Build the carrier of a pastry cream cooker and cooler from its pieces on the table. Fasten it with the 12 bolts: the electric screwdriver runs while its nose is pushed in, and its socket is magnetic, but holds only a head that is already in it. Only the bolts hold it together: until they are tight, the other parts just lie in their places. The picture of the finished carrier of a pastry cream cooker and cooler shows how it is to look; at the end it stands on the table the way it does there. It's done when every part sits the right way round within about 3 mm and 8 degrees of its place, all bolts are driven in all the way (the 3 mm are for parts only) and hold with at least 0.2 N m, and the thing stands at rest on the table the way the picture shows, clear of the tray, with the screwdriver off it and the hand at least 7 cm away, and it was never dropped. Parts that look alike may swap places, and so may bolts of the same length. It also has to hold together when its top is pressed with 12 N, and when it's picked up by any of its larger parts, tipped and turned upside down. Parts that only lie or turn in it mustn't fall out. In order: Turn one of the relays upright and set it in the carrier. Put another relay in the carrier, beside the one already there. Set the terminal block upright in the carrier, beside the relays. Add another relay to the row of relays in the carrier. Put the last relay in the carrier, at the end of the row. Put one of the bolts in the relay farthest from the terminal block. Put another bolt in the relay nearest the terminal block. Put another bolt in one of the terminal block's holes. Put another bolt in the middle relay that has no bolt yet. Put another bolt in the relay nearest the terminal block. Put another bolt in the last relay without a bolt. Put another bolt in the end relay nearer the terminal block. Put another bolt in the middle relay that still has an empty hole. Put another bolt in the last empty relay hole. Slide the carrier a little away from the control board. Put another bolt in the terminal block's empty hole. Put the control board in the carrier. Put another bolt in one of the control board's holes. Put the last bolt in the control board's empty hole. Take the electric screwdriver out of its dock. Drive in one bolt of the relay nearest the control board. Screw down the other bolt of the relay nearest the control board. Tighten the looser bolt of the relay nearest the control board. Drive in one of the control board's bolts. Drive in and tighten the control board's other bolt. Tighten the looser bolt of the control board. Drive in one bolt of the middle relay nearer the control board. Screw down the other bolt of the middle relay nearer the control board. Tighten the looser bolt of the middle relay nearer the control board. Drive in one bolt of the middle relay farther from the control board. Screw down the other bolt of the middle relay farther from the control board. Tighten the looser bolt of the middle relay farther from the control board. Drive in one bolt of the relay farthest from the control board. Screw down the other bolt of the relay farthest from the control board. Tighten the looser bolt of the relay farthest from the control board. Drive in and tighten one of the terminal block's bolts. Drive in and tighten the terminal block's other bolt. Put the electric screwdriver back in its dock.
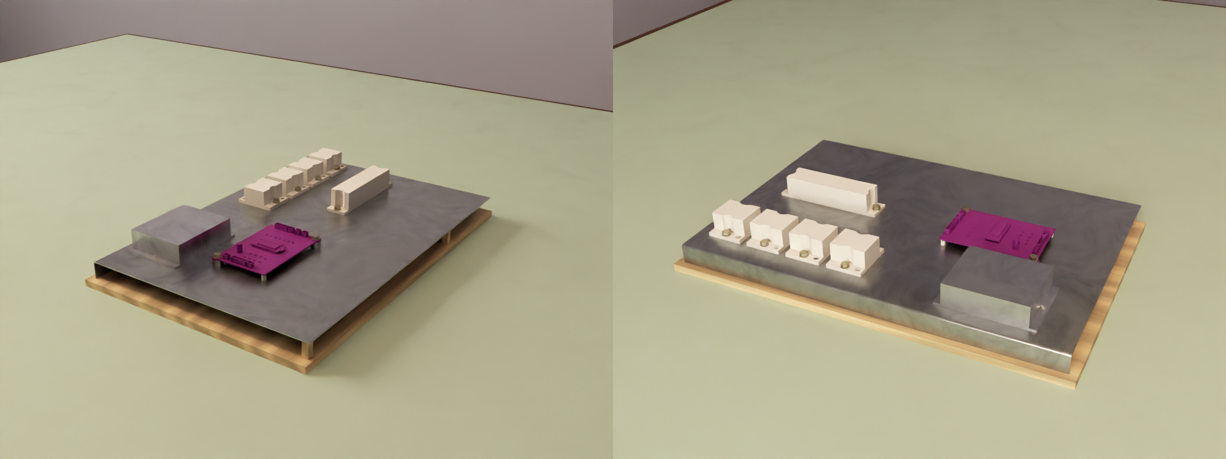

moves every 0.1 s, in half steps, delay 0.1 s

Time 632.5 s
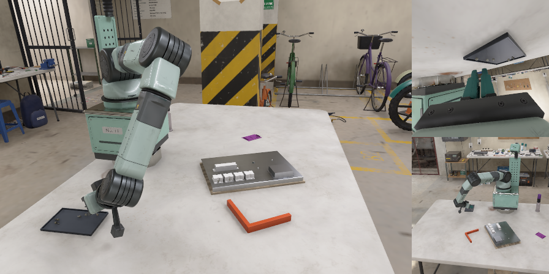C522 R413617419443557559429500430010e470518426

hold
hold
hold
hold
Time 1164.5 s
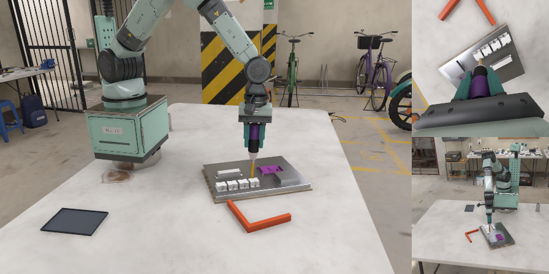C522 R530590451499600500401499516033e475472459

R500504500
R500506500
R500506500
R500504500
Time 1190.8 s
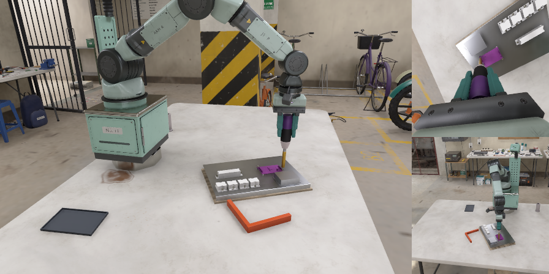C522 R558588466500600500402500518033e491484468

R500504500
R499504502
R500502500
R500502500
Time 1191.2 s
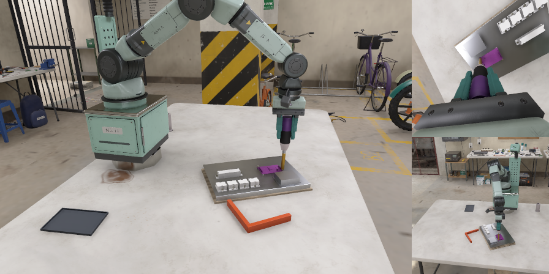C522 R558590465499600500402500519033e491484468

R500502500
R500502500
hold
R501500498
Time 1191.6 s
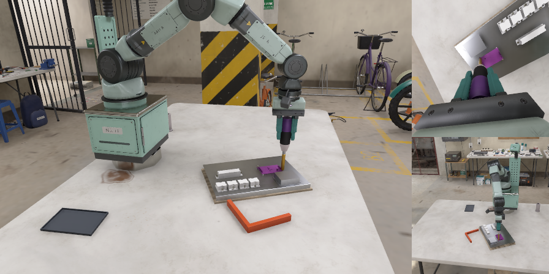C522 R558590465500600500402500519033e491485468

hold
R501500498
R503500499
R503500497
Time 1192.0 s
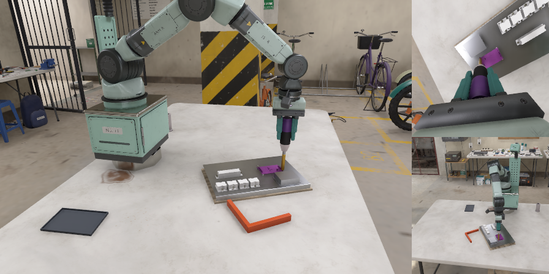C522 R558590465499600500402499519033e491485467

hold
hold
hold
R500500500
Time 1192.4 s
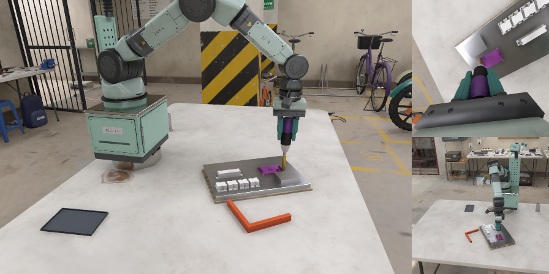C522 R558591465499600500402499519033e491485467

hold
hold
hold
hold
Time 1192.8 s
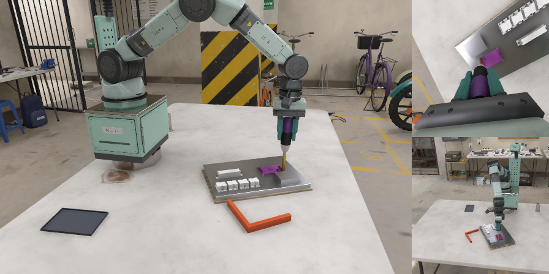C522 R558591465499600500402499519033e491485467

hold
hold
hold
hold
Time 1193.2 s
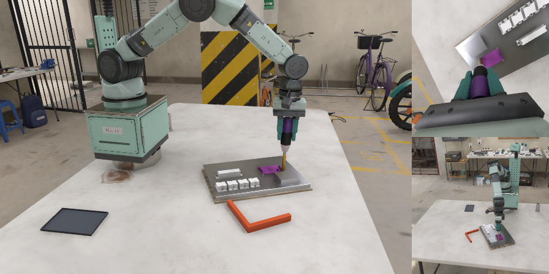C522 R558591465499600500402500519033e491485467

hold
hold
hold
hold
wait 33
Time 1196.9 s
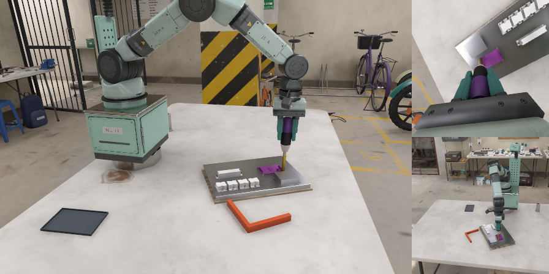C522 R558591465499600500402500519033e491485467

hold
hold
hold
hold
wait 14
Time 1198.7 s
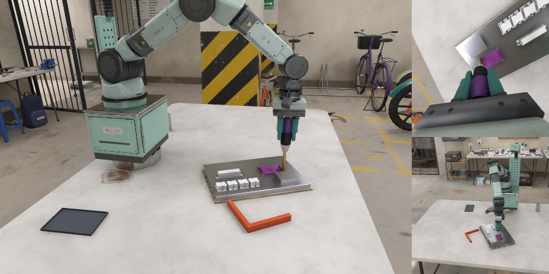C522 R558591465499600500402500519033e491485467

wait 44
R500502500
R500504500
R500506500
R500508500
hold
R500508500
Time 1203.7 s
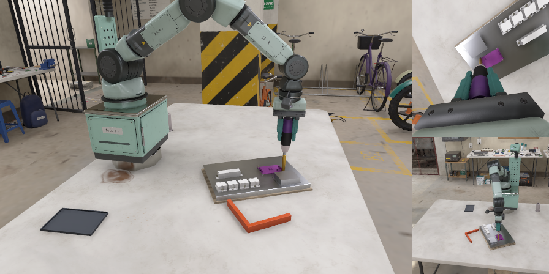C522 R558591465499600500402499519033e492486467

hold
R499508502
hold
hold
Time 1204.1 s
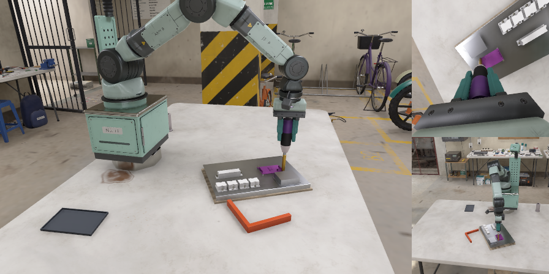C522 R558591465499600500402499519033e492486467

R500508500
hold
hold
hold
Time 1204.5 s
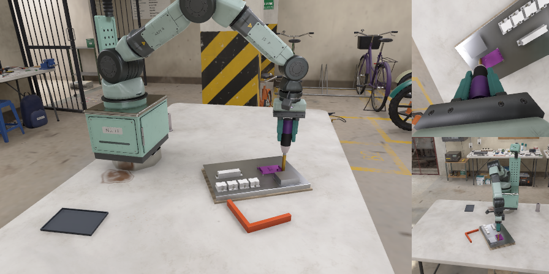C522 R558591465499600500402499519033e492486467

hold
hold
hold
hold
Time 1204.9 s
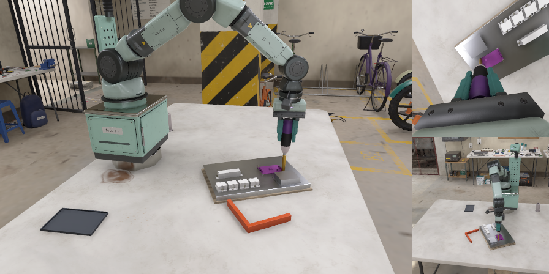C522 R558592465499600500402499519033e492486467

hold
hold
hold
hold
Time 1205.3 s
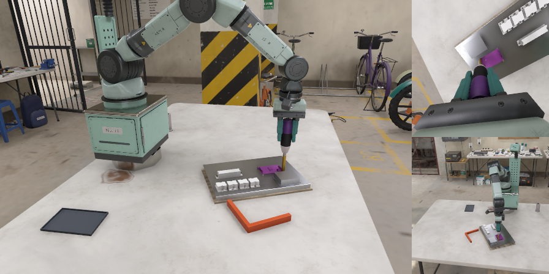C522 R558592465499600500402499519033e492486467

hold
hold
Re503500508
hold
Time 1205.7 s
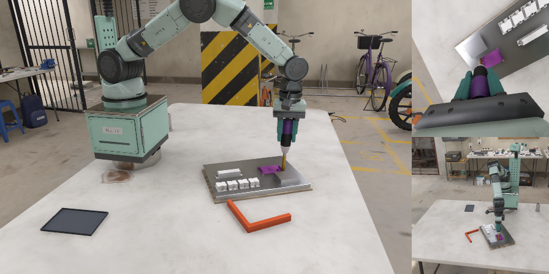C522 R558592465499600500402499519033e492486467

hold
hold
hold
hold
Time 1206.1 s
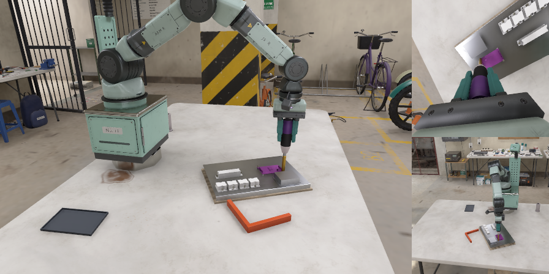C522 R558592465499600500402499519033e492486468

hold
hold
hold
hold
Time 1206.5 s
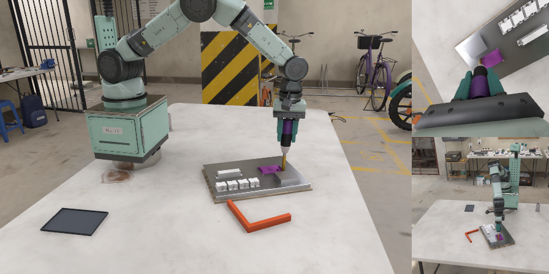C522 R558592465499600500402499519033e492486468

hold
hold
hold
hold
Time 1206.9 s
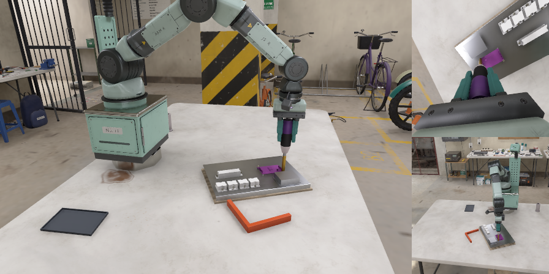C522 R558592465499600500402499519033e492486468

hold
hold
hold
hold
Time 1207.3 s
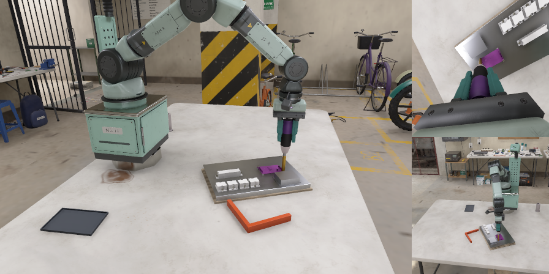C522 R558592465499600500402499519033e492486468

hold
hold
hold
hold
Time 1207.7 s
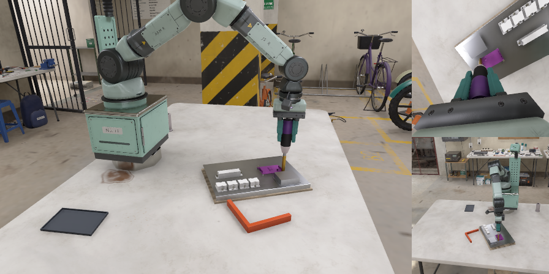C522 R558592465499600500402499519033e492486468

hold
hold
hold
hold
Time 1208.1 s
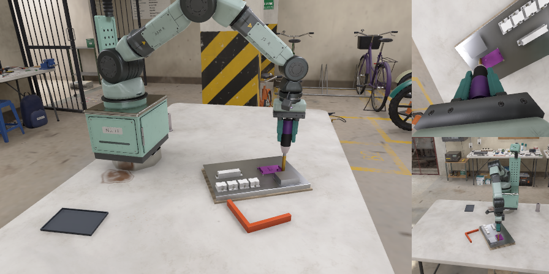C522 R558592465499600500402499519033e492486468

hold
hold
hold
hold
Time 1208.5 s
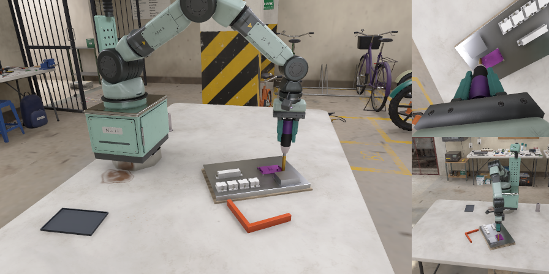C522 R558592465499600500402499519033e492486468

hold
hold
hold
hold
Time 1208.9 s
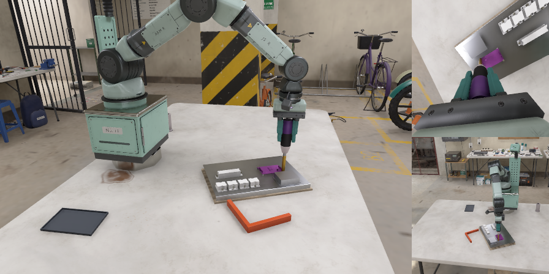C522 R558592465499600500402499519033e492486468

hold
hold
hold
hold
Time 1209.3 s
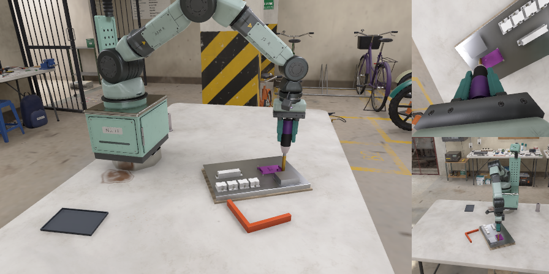C522 R558592465499600500402499519033e492486468

hold
hold
hold
hold
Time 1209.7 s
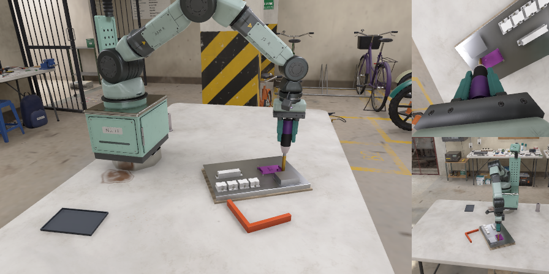C522 R558592465499600500402499519033e492486468

hold
hold
hold
hold
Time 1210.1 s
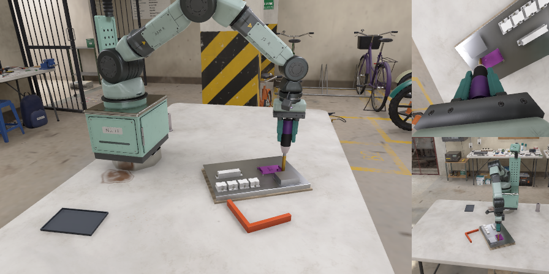C522 R558592465499600500402499519033e492486468

hold
hold
hold
hold
